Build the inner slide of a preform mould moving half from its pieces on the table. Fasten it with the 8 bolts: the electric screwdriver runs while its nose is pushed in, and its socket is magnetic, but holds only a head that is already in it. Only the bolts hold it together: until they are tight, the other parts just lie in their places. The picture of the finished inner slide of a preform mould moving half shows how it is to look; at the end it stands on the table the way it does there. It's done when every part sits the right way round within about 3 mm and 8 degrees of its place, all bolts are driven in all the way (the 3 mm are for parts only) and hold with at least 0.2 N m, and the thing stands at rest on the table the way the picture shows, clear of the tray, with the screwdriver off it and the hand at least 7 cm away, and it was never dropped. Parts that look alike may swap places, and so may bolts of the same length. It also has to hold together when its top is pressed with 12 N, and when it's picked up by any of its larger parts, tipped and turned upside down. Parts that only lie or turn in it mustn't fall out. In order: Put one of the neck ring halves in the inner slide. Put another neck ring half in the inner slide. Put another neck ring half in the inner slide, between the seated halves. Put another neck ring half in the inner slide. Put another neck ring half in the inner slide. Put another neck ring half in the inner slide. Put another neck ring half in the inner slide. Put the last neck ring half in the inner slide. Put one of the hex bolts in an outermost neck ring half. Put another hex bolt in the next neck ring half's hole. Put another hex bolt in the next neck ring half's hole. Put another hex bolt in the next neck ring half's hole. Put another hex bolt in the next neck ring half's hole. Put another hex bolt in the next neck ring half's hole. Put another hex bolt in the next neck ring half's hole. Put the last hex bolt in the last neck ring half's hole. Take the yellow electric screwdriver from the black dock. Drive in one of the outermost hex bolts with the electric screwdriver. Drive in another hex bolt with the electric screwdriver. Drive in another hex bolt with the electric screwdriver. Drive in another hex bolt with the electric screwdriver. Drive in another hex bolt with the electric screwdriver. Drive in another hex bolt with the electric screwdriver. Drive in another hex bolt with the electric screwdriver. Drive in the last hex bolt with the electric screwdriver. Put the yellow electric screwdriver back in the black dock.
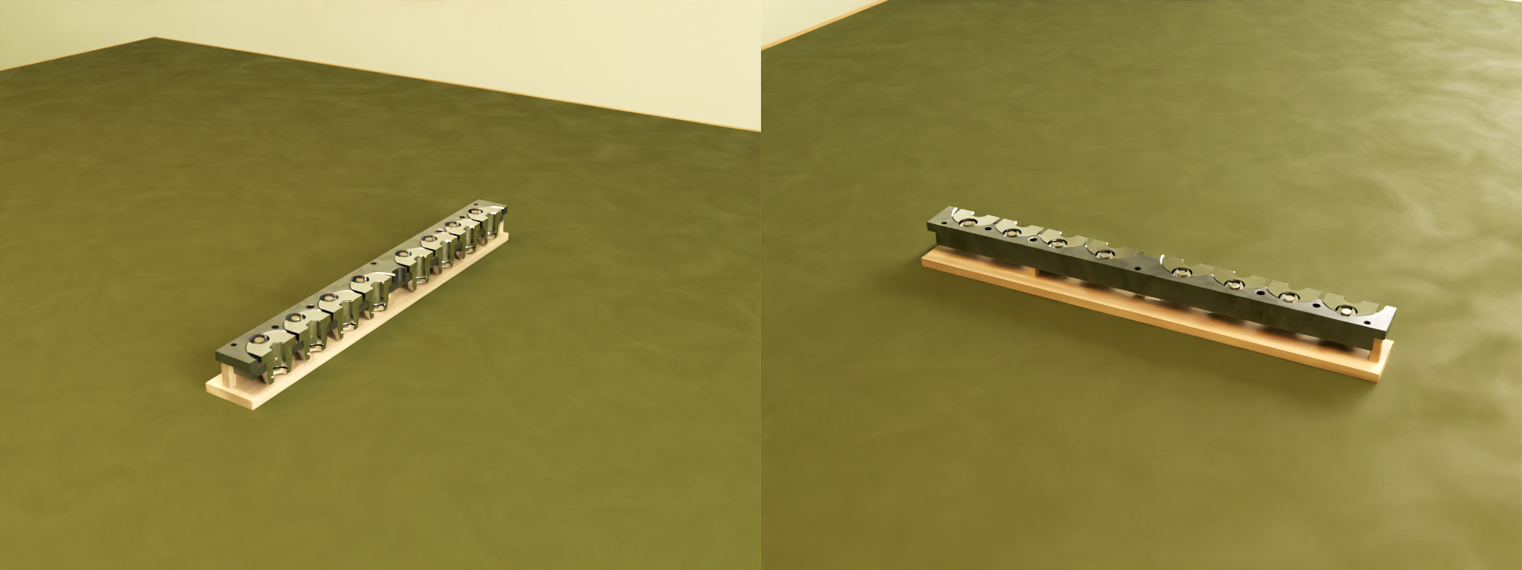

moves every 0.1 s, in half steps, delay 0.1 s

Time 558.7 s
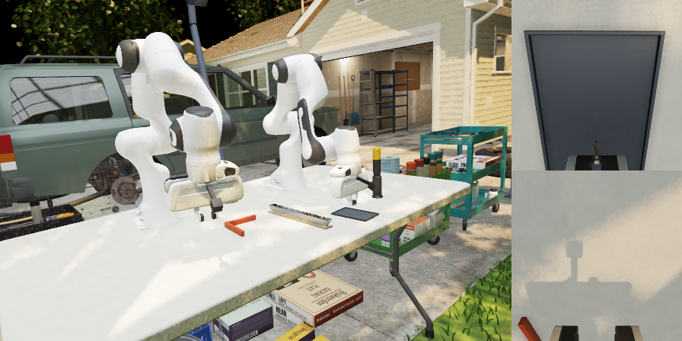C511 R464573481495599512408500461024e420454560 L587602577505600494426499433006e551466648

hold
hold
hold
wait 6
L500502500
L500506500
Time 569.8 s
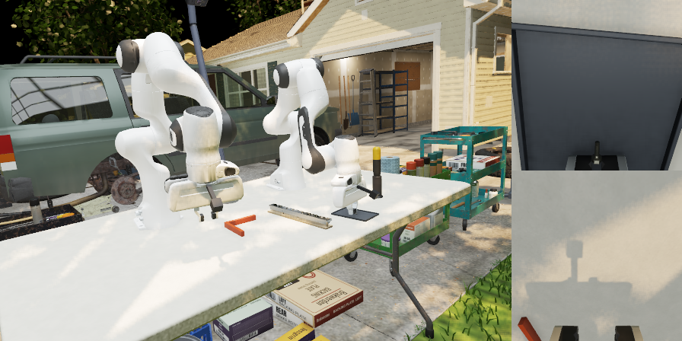C511 R464573481495599513408500461024e420454560 L588609577506600494432499427007e551471643

L498464504501498502500
L491450511505492507500
L480450524509486513500
L465458537516476523500
L450470547521470534500
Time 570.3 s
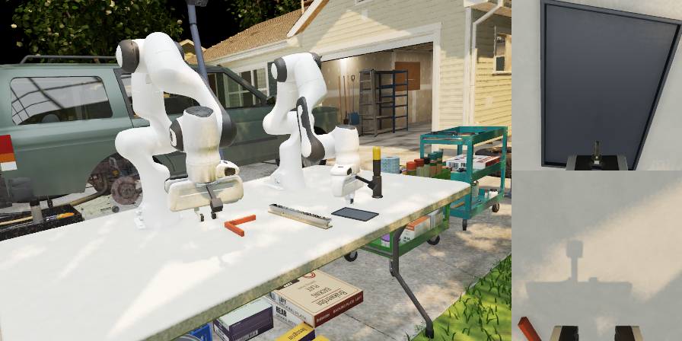C511 R464573481495599513408500461024e420454560 L585599581499600498438498422007e550464650

L437478554523466540500
L424480556521464544500
L413480554519464545500
L405480549516464547500
L398482547514466548500
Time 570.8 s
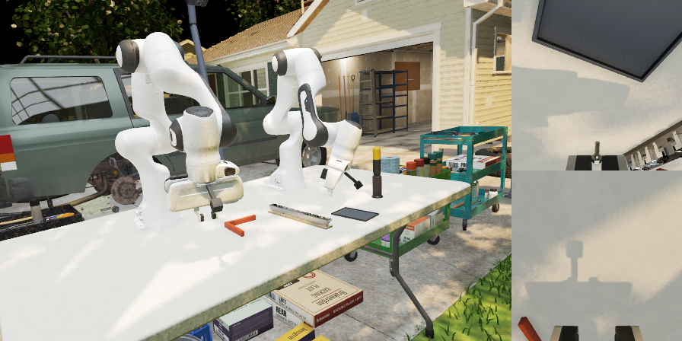C511 R464573481495599513408500461024e420454560 L566593594463592509466496406007e551458660

L396482544513466550500
L396482536510464549500
L401482530506464550500
L407484524503464549500
L415488518501462550500
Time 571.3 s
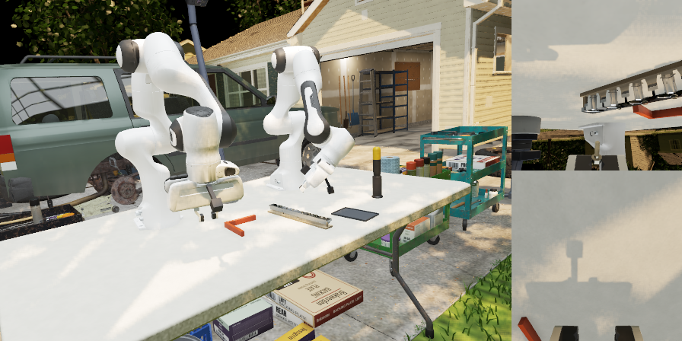C511 R464573481495599513408500461024e420454560 L540588604427568497500496400007e551454666

L424492510497462548500
L438498502495464545500
L453506496495468538500
L468520496493472529500e509528454
L479534498495480521500
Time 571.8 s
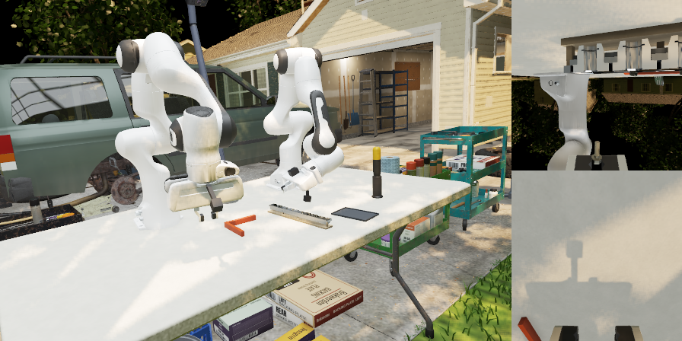C511 R464573481495599512408500461024e420454560 L523588605412536470532499405007e553457662

L487540499498490511500
L496536501499496506500
L498524501
hold
hold
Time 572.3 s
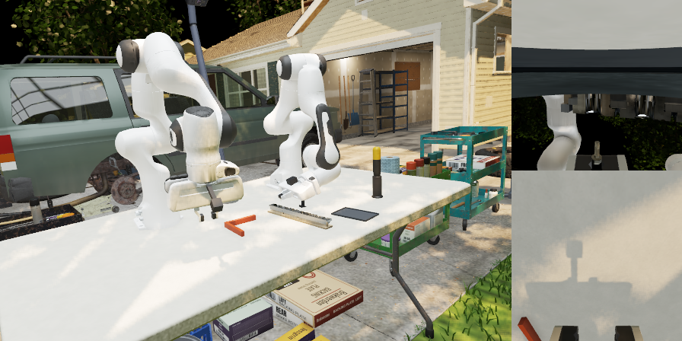C511 R464573481495599512408500461024e420454560 L521596605412529463538500408007e556464651

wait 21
L499502498
L492502496
L485502493
L475500488
L472502488
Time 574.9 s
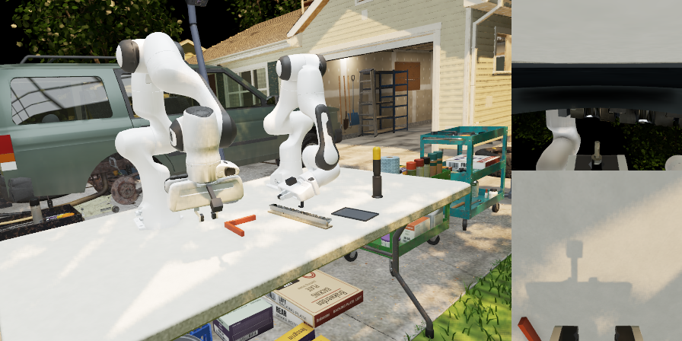C511 R464573481495599513408500461024e420454560 L519596604412529463539500408007e555465651

L473508490
L484514494
L493514497
L499510498
L500504500
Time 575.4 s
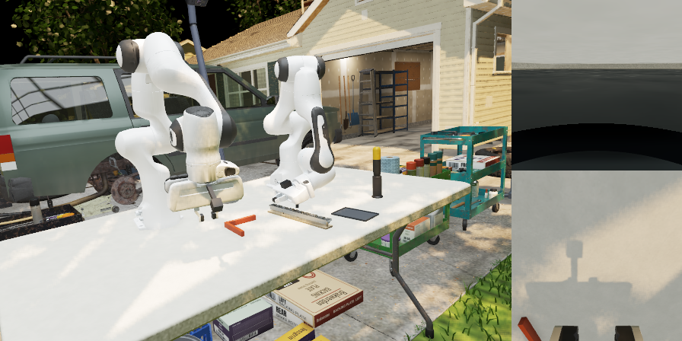C511 R464573481495599512408500461024e420454560 L514598602412529463539500408007e554467648

hold
hold
L500500500
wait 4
L500502500
hold
L500504500
hold
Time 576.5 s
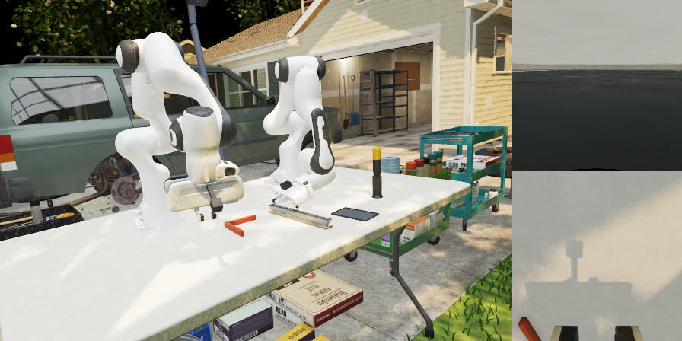C511 R464573481495599513408500461024e420454560 L514599602412529463539500408007e554468647

L500504500
L500504500
hold
hold
hold
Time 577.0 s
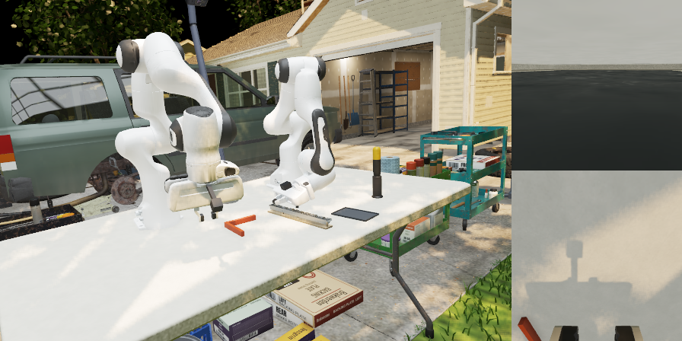C511 R464573481495599513408500461024e420454560 L514600602412529463539500408007e554468647

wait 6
L500502503
L500498503
hold
hold
L500502500
hold
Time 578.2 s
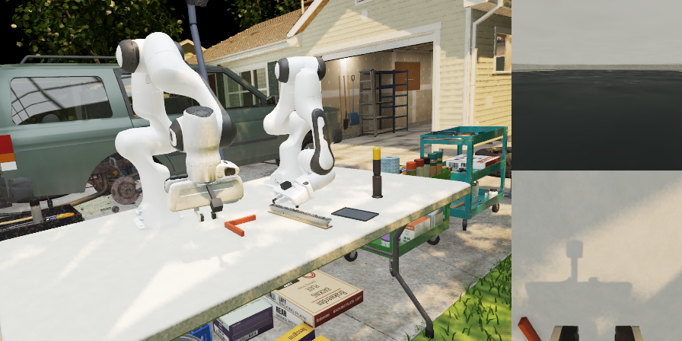C511 R464573481495599513408500461024e420454560 L514599602412529463539500408007e554468647

L500504500
L500504500
hold
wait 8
L500500500
hold
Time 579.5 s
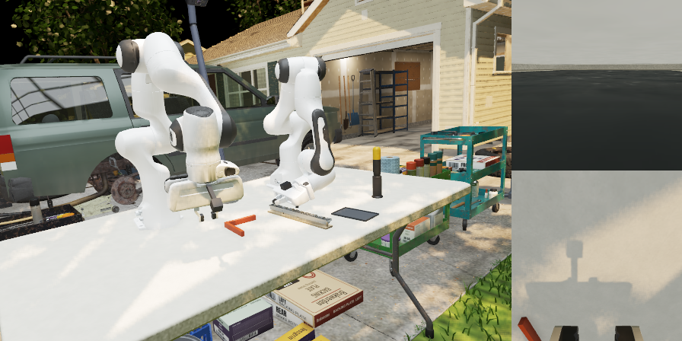C511 R464573481495599513408500461024e420454560 L514600602412529463539500408007e554468647

L500498500
hold
L502502499
hold
L500504500
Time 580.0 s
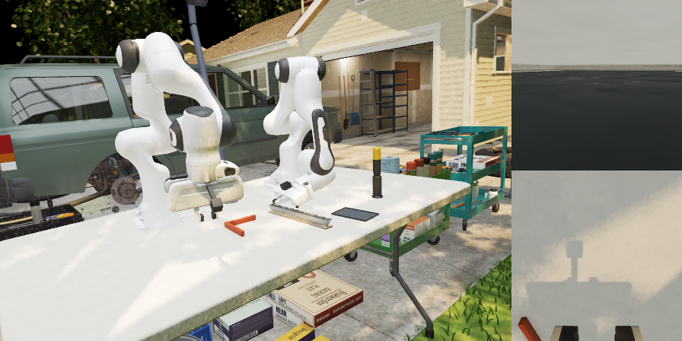C511 R464573481495599513408500461024e420454560 L514600602412529463539500408007e554468647

hold
hold
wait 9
L501500502
hold
L500498500
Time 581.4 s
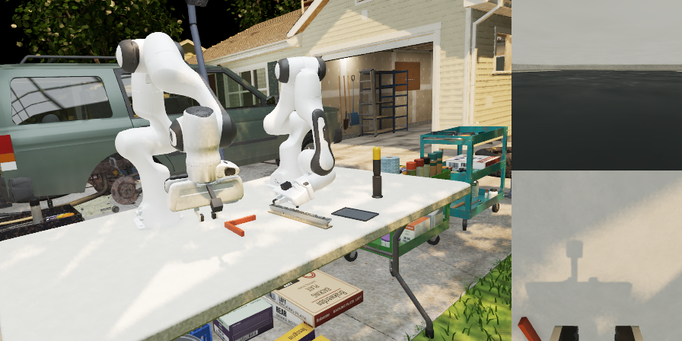C511 R464573481495599513408500461024e420454560 L514600602412529463539500408007e554468647

hold
L499502498
hold
L498502501
hold
L500502503
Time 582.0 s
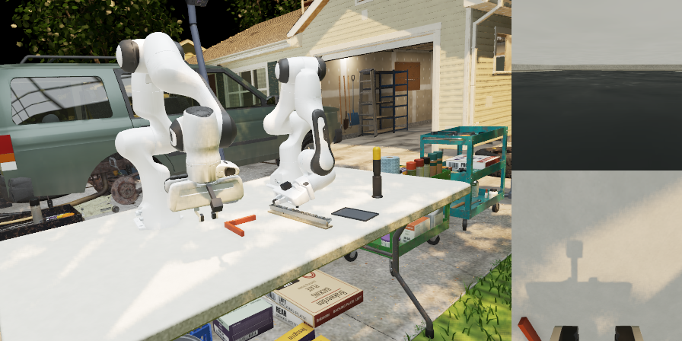C511 R464573481495599513408500461024e420454560 L514600602412529463539500408007e554468647

L501502502
hold
L502502499
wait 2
L500502497
L499502498
hold
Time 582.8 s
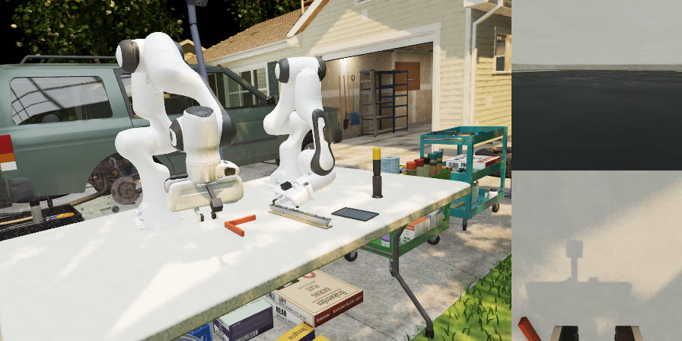C511 R464573481495599513408500461024e420454560 L514600602412529463539500408007e554468646

L497502502
hold
hold
L501502502
hold
hold
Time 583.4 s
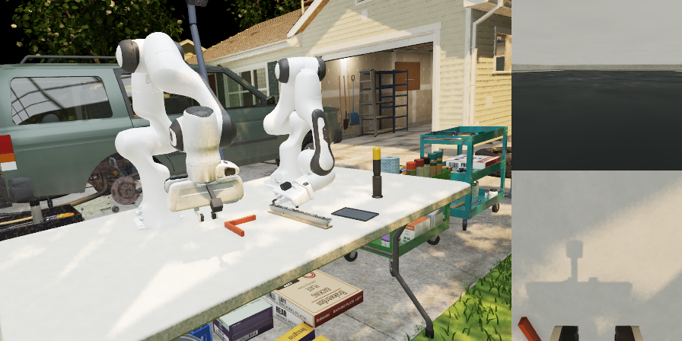C511 R464573481495599513408500461024e420454560 L514600602412529463539500408007e554468646

hold
hold
hold
hold
hold
hold
hold
hold
hold
hold
L501504502
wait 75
L501490502
L503474500500500497500
